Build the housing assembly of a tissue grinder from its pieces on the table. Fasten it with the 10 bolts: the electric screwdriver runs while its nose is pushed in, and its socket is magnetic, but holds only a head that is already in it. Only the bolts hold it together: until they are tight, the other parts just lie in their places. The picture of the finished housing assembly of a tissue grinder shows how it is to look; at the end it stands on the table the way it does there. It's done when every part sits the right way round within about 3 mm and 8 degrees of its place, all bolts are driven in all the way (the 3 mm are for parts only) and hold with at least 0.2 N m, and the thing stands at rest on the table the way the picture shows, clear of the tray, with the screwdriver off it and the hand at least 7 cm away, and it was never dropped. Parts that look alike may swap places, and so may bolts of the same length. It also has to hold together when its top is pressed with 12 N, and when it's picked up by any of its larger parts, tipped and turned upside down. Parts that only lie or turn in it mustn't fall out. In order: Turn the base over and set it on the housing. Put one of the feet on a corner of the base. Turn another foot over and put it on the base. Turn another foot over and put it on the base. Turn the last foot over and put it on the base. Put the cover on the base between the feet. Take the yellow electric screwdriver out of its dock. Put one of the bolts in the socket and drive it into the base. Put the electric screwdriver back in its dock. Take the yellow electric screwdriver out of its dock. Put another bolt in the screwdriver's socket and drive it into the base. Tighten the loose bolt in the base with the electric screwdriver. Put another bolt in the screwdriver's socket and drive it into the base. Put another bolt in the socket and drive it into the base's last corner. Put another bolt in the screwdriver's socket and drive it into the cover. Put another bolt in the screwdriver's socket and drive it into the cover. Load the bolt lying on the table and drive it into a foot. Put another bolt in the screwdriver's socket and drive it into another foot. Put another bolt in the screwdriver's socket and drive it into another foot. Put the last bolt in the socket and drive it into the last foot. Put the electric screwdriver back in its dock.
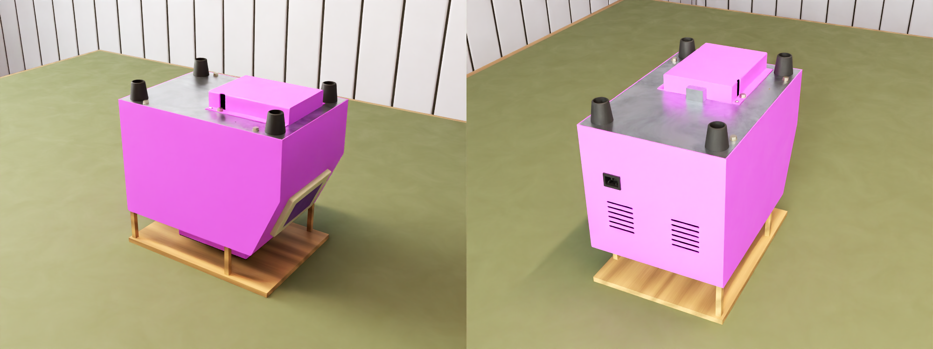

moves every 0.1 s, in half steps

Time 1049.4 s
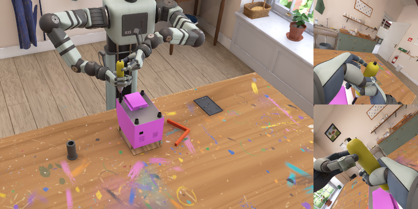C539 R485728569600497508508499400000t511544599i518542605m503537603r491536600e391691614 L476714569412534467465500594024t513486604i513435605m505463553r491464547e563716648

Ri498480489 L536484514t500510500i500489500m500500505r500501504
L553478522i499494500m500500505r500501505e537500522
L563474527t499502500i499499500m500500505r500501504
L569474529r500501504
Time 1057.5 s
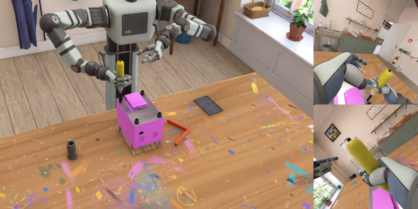C539 R485728569600497508508499400000t511544599i518541605m503537603r491536600e391691613 L496706576412534467465500594037t512494604i512426606m505463562r491466555e578713658

Lt500515500i500486499
Lt500513498i500489498
hold
hold
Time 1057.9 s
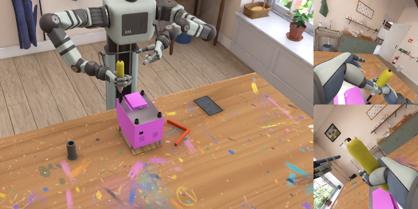C539 R485728569600497508508499400000t511544599i518541605m503537603r491536600e391691613 L496706576412534467465500594059t512509603i512412604m505463562r491466555e578713658

hold
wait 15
Rr500499499
hold
hold
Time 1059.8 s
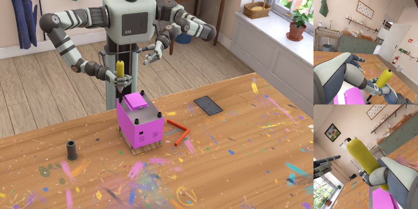C539 R485728569600497508508499400000t511544599i518541605m503537603r491535599e391691613 L496706576412534467465500594061t512511603i512411604m505463562r491466555e578713658

hold
hold
Rr500500501
hold
hold
Rr500498499
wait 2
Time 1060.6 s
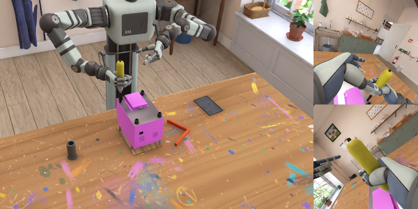C539 R485728569600497508508499400000t511544599i518541605m503537603r490536600e391691613 L496706576412534467465500594061t512511603i512411604m505463562r491466555e578713658

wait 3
Rr501498499
hold
hold
Rr500499500
Rt505520487
hold
hold
Rt505520488r501498499
hold
hold
Rr500499499
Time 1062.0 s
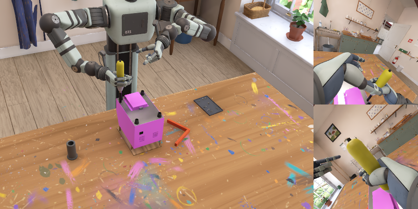C539 R485728569600497508508499400000t511544599i518541605m503537603r491535599e391691613 L496706576412534467465500594061t512511603i512411604m505463562r491466555e578713658

hold
hold
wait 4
L502502504500498500500t500492501i500502501
R500496502 L511508509502496498500t500489498i500506501
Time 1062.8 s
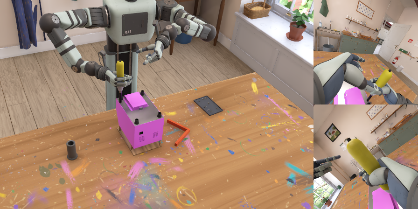C539 R485728569600497508508499400000t511544599i518541605m503537603r491535599e391691613 L496706576412534466464500593058t512509603i512412604m505463562r491466555e578713658

R500492502 L522516516503492494500t500487493i500509499e511504509
R500484504r500501500 L537528526505488487500t500489488i500510494
R500474504 L552540535508482483500t501490489i500509490
R501460506 L563548543510476479500t501490493i500509488
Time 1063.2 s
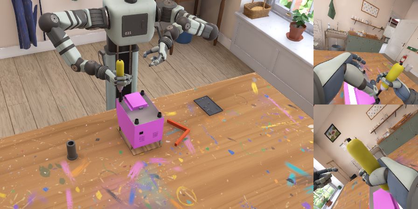C539 R485726568600496508508499400000t511544599i518541605m503537603r491536599e390690615 L504713580419543460456499590035t513492593i512426599m505463562r491466555e582713662

R501464506 L567554547512474477500t501490497i501509492e525492527
R500466504e499480506 L569558547514474476500t501490499i501509496
R502472502 L567560545514476478500t501490500i501510500e518480522
R500480502e497494510 L567562543516474478500t501492500i501510500e517458524
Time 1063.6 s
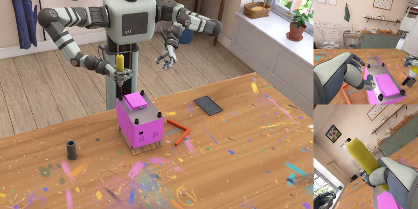C539 R485720569600496508508499400000t511544599i518541605m503537603r491536599e388687617 L519727589436559451440500580017t514480591i514438591m505463562r491466555e587710668

R500482504 L567556545516474478500i501511500e510438521
R500488504 L565556545518474480500i500505500e504434518
L567560545520474482500t500497500i501504500e495440511
L567558543520474482500t500502499i501504498e490440505
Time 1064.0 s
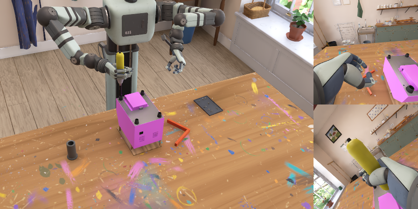C539 R485718569600496508508499400000t511544599i518541605m503537603r491536599e388685618 L534740599455574449425501567007t515474591i515447592m505463562r491466555e589697672

L567560543520474482500t500493496i502512494m500500498r500500498e484444500
L567558541520474484500t502485492i504518490m500500497e477448494
L567558543520474484500t502484492r500500498e473452491
L567558543523474485500t499505503i498491505m500500502r500500502e470458487
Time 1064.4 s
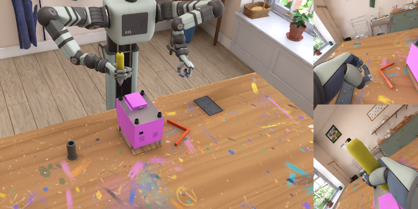C539 R485718568600496508508499400000t511544599i518541605m503537603r491536599e388685618 L549753607474585454414502551000t515467587i517458587m506463559r491466553e585685672

L567558543525474485500t499505504i498491505m500500502e468464483
Rt506520488 L567558541523476487500e466470480
L569562541523474487500m500500501e463476476
L567560541525474489500e461482472
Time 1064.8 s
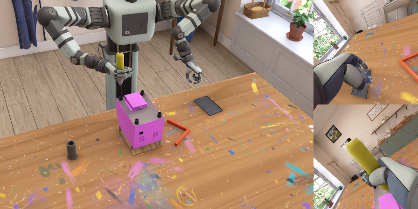C539 R485718568600496508508499400000t511544599i518541605m503537603r491536599e388685618 L564767616490594466406503534003t514472590i515449592m506463561r491466555e578678668

L567558541525474491500t500501500e469496471
L569558541525474491500
L569562543525476493500
L569562541526476495500
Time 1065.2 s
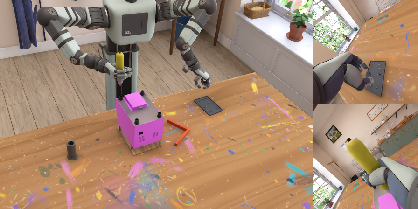C539 R485718568600496508508499400000t511544599i518541605m503537603r491536599e388685618 L578779624500598482402504519004t514472590i515449592m506463562r491466555e575681663

L562560536522478496500
L549562529518482496500
L535560522512488497500
L520554514508494497500
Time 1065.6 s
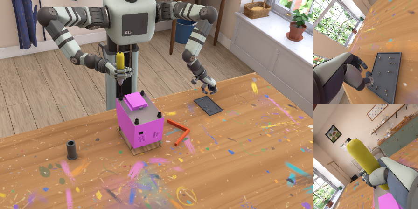C539 R485718568600496508508499400000t511544599i518541605m503537603r491536599e388685618 L591794632505600498400505504004t514473590i515449592m506463562r491466555e576691660

L507544507
L500532504
L500518502
L500506502
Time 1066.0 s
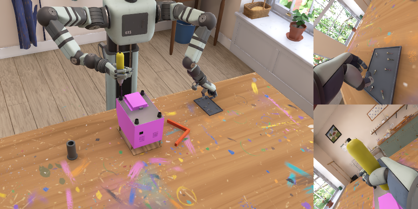C539 R485718568600496508508499400000t511544599i518541605m503537603r491536599e388685618 L592801632506600500400506503004t514473590i515449592m506463562r491466555e575697657

hold
hold
hold
hold
hold
hold
Rr500501500
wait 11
Ri498480489
hold
L500500502
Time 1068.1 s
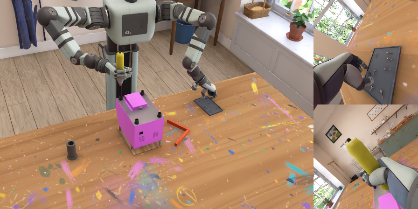C539 R485718568600496508508499400000t511544599i518541604m503537603r491537599e388685618 L592802632505600500400505503004t514473590i515449592m506463562r491466555e575697657

L502506502
Ri498481490 L502516504
L504526504500502500500
L504530502
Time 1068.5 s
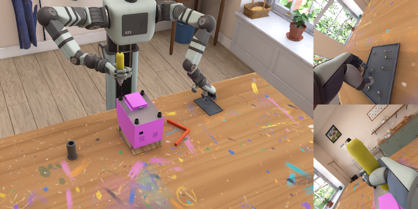C539 R485718568600496508508499400000t511544599i518541605m503537603r491537599e388685618 L592806632505600500400505504004t514473590i515449592m506463562r491466555e575700657

Rt506520487r500501501 L502528502500502500500
Ri498480489 L502522502
L500512502
Rt506520488r500499500 L500506504
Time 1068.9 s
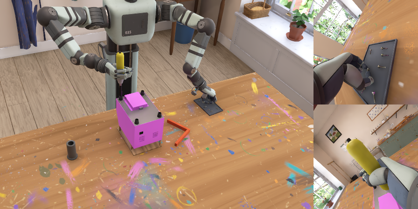C539 R485718568600496508508499400000t511544598i518541604m503537603r491538600e388685618 L593810632506600500400506505003t514472590i515449592m506463562r491466555e575704655

Ri498481490r500499499
hold
Li500499500
hold
Ri498480489r500501501
hold
Lt501501502
Ri498481490r500499500
hold
L500502502
Rr500499499
hold
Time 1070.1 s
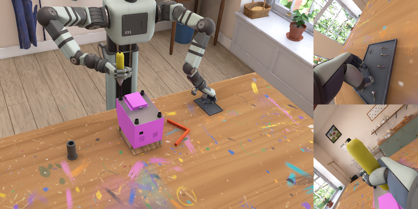C539 R485718569600496508508499400000t511544598i518541605m503537603r491537599e388685618 L592810632505600500400505505003t514472590i515448591m506463562r491466555e575704655

Lt500502502
hold
Lt500501501i500501500
R507496505 L500504504t501500500
R513492509 Lt501497499i501503499m500500499r500500499
R525488511500498502500 L500504504t501495498i501505498m500500497r500500497
R538484514500496502500i498480489 Lt501495498i501505498
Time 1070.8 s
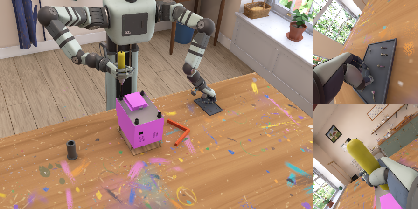C539 R488717569600496509509500400000t511544598i518541605m503537603r491537599e389684617 L592810632505600500400505505000t515469589i516451590m506463561r491466554e575704655

R548480519500494502500 Lt500496499m500500497r500500498
R555476522500494502500 Li500503499m500500497r500500498
R557476522500494500500 Li500501500r500500498
R557476522498494500500i498481490 Lt500498500i500502500m500500497r500500498
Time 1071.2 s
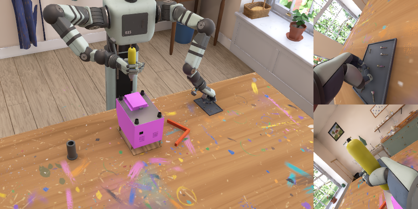C539 R499713573599496513513500401000t511544598i518541604m503537603r491537599e397680615 L592810632505600500400505505000t515466588i516454590m506463557r491466551e575704655

R555476522498494502500 Lt500497499i500503499r500500498
R557474522500494502500 Lm500500498r500499498
R557474522500494502500 Lm500500498r500499498
R557476522500494502500i498480489 Li501504499r500499498
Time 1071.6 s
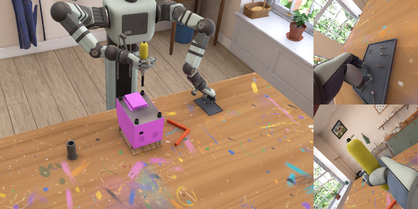C539 R510708577598496517517500402000t511544598i518541605m503537603r491537599e406675613 L592810632506600500400506505000t515466588i516454590m506463555r491465549e574704655

R557476522500494502500 Lt500497499m500499498
R557476522498494500500 Lr500499499
R557474522498494500500 Lt500497500i500502499
R554476520500494502500 Lm500500501
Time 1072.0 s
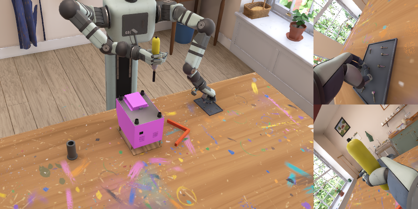C539 R524703582597496523523500403000t511544598i518541604m503537603r491537599e416671612 L593810632506600500400506505000t515466589i516455590m506462552r491464547e575704655

R554474520500494502500 Lt501498500r500500501
R554476520500494502500 L500502502m500500502
R557476522500494502500 Lm500500502r500501502
R557476522500494502500i498481490
